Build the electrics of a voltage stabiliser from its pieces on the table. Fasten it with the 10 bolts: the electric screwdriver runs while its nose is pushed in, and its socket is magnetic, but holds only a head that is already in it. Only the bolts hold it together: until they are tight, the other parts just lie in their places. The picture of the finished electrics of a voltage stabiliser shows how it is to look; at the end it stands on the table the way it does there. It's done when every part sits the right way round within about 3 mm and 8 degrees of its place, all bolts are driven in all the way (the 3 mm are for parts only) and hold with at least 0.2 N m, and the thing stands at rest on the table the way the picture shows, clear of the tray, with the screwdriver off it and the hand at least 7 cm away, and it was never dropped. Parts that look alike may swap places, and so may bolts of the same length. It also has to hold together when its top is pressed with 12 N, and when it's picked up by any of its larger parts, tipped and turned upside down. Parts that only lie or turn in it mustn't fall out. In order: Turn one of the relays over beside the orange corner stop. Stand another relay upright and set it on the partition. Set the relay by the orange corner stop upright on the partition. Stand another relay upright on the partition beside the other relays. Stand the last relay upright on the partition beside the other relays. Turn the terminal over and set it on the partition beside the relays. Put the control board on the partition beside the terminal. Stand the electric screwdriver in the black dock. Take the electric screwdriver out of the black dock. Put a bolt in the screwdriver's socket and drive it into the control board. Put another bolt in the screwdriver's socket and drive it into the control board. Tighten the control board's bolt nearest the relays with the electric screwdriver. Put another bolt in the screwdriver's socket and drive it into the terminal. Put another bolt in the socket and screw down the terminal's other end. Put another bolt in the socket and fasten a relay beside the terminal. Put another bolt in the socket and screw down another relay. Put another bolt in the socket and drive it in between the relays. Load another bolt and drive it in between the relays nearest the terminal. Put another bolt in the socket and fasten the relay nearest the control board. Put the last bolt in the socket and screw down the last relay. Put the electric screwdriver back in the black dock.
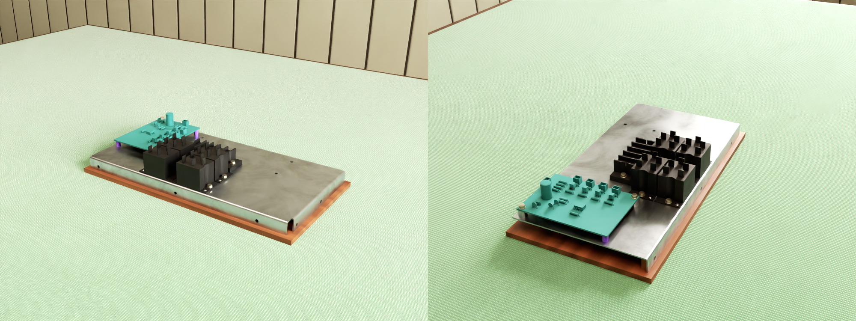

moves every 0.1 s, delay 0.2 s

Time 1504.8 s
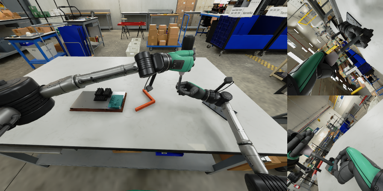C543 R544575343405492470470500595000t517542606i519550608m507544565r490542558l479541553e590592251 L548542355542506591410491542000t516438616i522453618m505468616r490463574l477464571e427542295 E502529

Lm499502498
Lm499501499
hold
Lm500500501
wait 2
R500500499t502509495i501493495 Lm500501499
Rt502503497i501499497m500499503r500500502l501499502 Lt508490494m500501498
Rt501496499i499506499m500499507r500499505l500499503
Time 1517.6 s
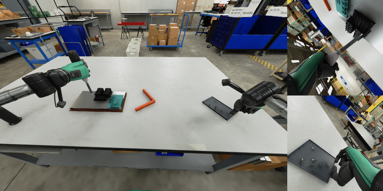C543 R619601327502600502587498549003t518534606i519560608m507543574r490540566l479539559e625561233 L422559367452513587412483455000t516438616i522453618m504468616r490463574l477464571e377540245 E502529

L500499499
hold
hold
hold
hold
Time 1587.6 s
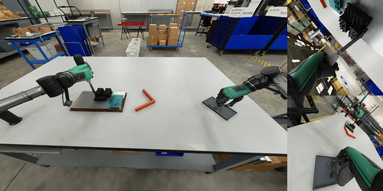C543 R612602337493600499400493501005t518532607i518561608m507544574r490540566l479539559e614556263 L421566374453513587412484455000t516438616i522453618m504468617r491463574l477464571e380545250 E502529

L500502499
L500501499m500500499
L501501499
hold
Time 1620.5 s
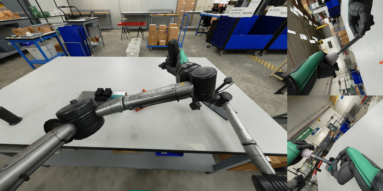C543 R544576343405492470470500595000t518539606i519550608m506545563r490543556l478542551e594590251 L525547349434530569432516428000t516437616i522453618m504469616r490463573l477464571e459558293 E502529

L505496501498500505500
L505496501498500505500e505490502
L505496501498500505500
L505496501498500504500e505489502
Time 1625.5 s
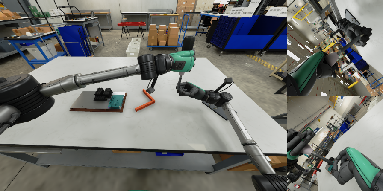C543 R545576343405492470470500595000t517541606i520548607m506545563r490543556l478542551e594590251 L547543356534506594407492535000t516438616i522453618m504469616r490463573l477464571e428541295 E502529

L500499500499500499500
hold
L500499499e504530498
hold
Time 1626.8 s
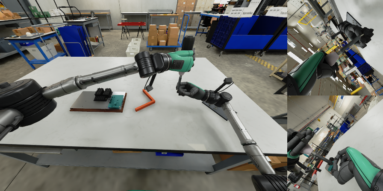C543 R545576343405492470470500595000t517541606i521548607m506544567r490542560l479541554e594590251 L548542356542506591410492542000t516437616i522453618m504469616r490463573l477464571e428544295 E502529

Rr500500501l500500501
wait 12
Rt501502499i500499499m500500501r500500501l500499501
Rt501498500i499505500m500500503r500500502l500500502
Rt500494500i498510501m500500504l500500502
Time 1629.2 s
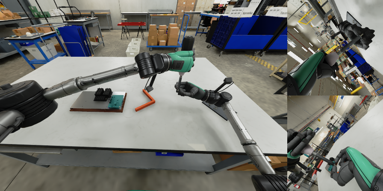C543 R544576343405492470470500595003t517534607i518560608m506543574r490540566l478539559e594590251 L548543356542506591410492542000t516437616i522453618m504469616r490463573l477464571e428545295 E502529

L499495499
L499494499
L499493499
L500492499
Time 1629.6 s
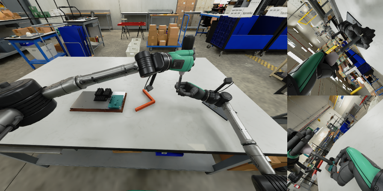C543 R544576343405492470470500595003t517534607i518560608m506543574r490540566l478539559e594590251 L548542356541506591410492542000t516437616i522453618m504469616r490463573l477464571e428544295 E502529

L500491498
L499490499
L499489499
L499492500
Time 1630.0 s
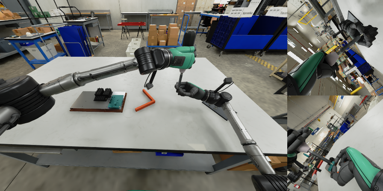C543 R544576343405492470470500595003t517534607i518560608m506543574r490540566l478539559e594590251 L548539355542506591410492542000t516437616i522453618m504469616r490463573l477464571e428541295 E502529

L500496499
hold
hold
hold
hold
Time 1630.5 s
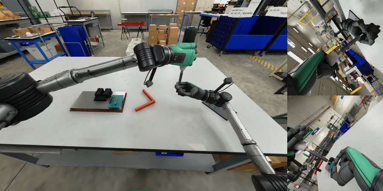C543 R544576343405492470470500595003t517534607i518560608m506543574r490540566l478539559e594590251 L548537356541507591410492542000t516437616i522453618m504469616r490463573l477464571e427539295 E502529

hold
hold
hold
hold
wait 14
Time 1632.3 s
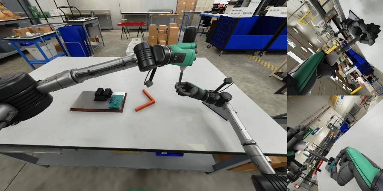C543 R544576343405492470470500595003t517534607i518560608m506543574r490540566l478539559e594590251 L548536355542506591410492542000t516437616i522453618m504469616r490463573l477464571e428539295 E502529

hold
hold
hold
Lt509490494
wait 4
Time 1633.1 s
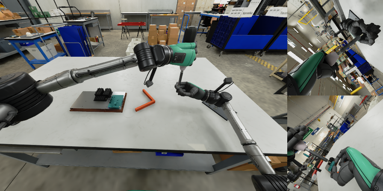C543 R544576343405492470470500595003t517534607i518560608m506543574r490540566l478539559e594590251 L548536355542506591410492542000t516438616i522453618m504469616r490463573l477464571e428539295 E502529

hold
hold
hold
hold
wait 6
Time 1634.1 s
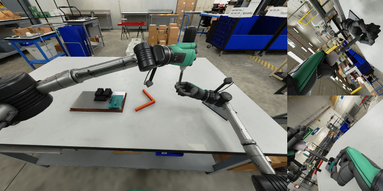C543 R544576343405492470470500595003t517534607i518560608m506543574r490540566l478539559e594590251 L548536355542506591410492542000t516438616i522453618m504469616r490463573l477464571e428539295 E502529

hold
hold
hold
hold
hold
hold
hold
hold
Lm500501499
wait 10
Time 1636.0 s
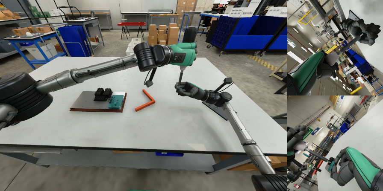C543 R544576343405492470470500595003t517534607i518560608m506543574r490540566l478539559e594590251 L548536355542506591410492542000t516438616i522453618m505469616r490463573l477464571e428539295 E502529

hold
R500500500t500498500i500501500 L499499499
R507500502500500499500 L492500501499499501500
R517500504500501497500i500501500 L483501503499497501500
R526501505502502492500 L473502506499495501500
R530502504504503487500 L465504507499494501500
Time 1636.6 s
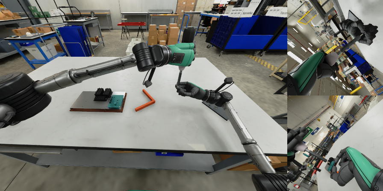C543 R545576343405493470470500595004t517533607i518561608m506543574r490540566l478539559e594590251 L546537356541507591409491542000t516438616i522453618m505469616r490463573l477464571e427539295 E502529

R531503501505503483500 L458504509499492501500
R530503499506503482500e524484495 L453504510499491501500
R528503498506503482500 L451506510499490501500
R527504497505503482500 L450508510498489501500
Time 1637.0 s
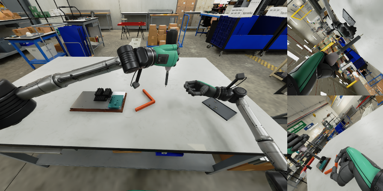C543 R559578345404513474474501597005t517532607i518561608m506543574r490540566l478539559e600585252 L530539360531507595406490532000t516438616i522453618m505469616r490463573l477464571e417541291 E502529

R525503497505504482500 L450506509498488501500
R523503497505504481500 L450504509498487501500t509489493
R523503496504503481500 L450505509499487502500m499500500
R523503496504503482500 L449506510499487502500
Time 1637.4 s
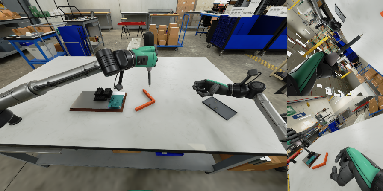C543 R570581344410540481479500598005t517532607i518561608m506543574r490540566l478539559e609578248 L508542364516509598402490517000t516438616i522453618m505469616r490463573l477464571e405544284 E502529

R522503496504503482500 L448507511498487501500
R521502497503503482500 L447506511498487501500m500499501
R520503496503504482500 L448505510498487501500
R519504496503504482500 L449506510498487501500
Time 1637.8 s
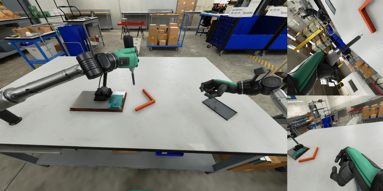C543 R580583343424563488484499599005t517532607i518561608m506543574r490540566l478539559e615573244 L486545369498510599401488499000t516437616i522453618m504469616r490463573l477464571e396546275 E502529

R520504496503503481500 L449506510499487501500
R521504498503503481500 L449507509498487501500
R521504498503503482500 L449506510498488501500
R521504497502503482500 L450506511498488501500
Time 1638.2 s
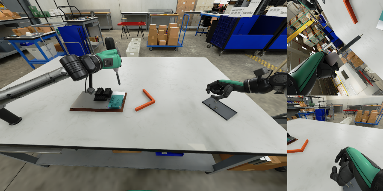C543 R588586342440580493488499599005t517532607i518561608m506543574r490540566l478539559e620567240 L467548373482511598402486483000t516437616i522453618m504468616r490463573l477464571e389546268 E502529

R522505496502503481500 L450505511499489501500
R522507497502504481500 L451504509499490500500
R523508498502504481500 L453505508498491500500t508490494
R524511497501503482500 L457506508498492500500
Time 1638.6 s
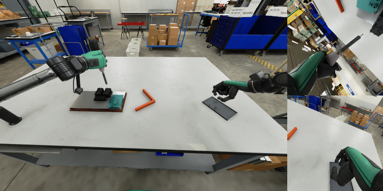C543 R599589341467594499493499600005t517532607i518561608m506543574r490540566l478539559e624561236 L442551378464512592407484466000t516437616i522453618m504468616r490463573l477464571e385545262 E502529

R520515498501503483500 L464507507499493500500
R513520499501503484500 L472508506499495500500
R507520500501502489500 L483511503499497500500
R502517499500501494500 L492513501
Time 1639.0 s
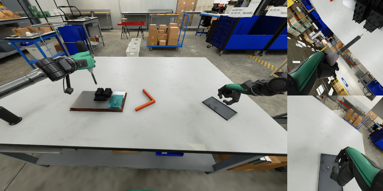C543 R608594341489599501497498600005t517532607i518561608m506543574r490540566l478539559e626557233 L426554382455513588411484457000t516438616i522453618m504468616r490463573l477464571e383544258 E502529

R500510499 L498509499
R500504499 L500503499
hold
hold
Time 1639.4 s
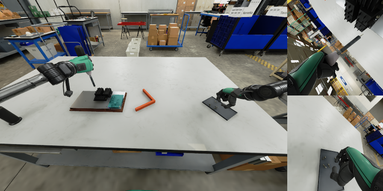C543 R610601341500600502499498600005t517532607i518561608m506543574r490540566l478539559e626558232 L421559383453513587412483455000t516438616i522453618m504468616r490463573l477464571e383545257 E502529

hold
L501499499500500499500
hold
L500498499
hold
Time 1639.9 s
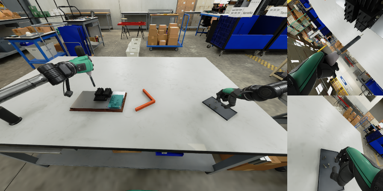C543 R610601341500600502499498600005t517532607i518561608m506543574r490540566l478539559e626558232 L421559383453513587412484455000t516438616i522453618m504468616r490463573l477464571e383546257 E502529

hold
hold
hold
hold
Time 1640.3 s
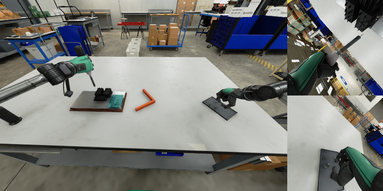C543 R610601341499600502499498600005t517532607i518561608m506543574r490540566l478539559e626558233 L421559383453513587412484455000t516438616i522453618m504468616r490463573l477464571e383546257 E502529

hold
hold
L501499499499500499500
hold
Lm500500499
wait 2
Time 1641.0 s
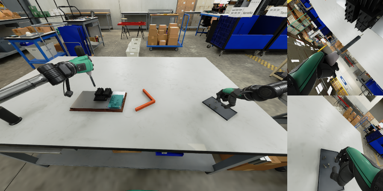C543 R610601341499600502499498600005t517532607i518561608m506543574r490540566l478539559e626558232 L421559383453514587412484455000t516438616i522453618m504468616r490463573l477464571e383546257 E502529

Lm500500501
hold
hold
hold
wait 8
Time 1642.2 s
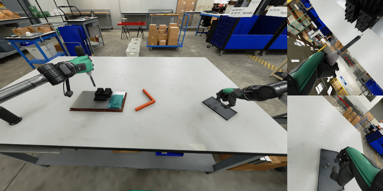C543 R610601341499600502499498600005t517532607i518561608m506543574r490540566l478539559e626558232 L421559383453514587412484455000t516438616i522453618m504469616r490463573l477464571e383546257 E502529

hold
hold
hold
hold
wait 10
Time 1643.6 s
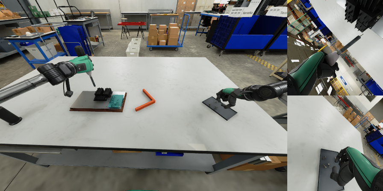C543 R610601341499600502499498600005t517532607i518561608m506543574r490540566l478539559e626558232 L421559383453514587412484455000t516438616i522453618m504469616r490463573l477464571e383546257 E502529

hold
hold
hold
Lm500501499
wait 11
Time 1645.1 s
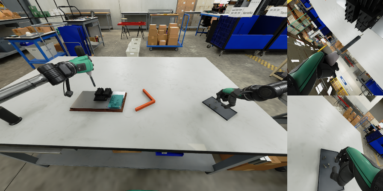C543 R610601341499600502499498600005t517532607i518561608m506543574r490540566l478539559e626558232 L421559383453514587412484455000t516438616i522453618m504469616r490463573l477464571e383546257 E502529

hold
hold
hold
hold
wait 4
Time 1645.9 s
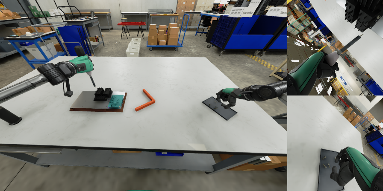C543 R610601341499600502499498600005t517532607i518561608m506543574r490540566l478539559e626558232 L421559383453514587412484455000t516438616i522453618m504469616r490463573l477464571e383546257 E502529

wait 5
L501500498m500500501
L501503497
L501504497
L501504498m500501499
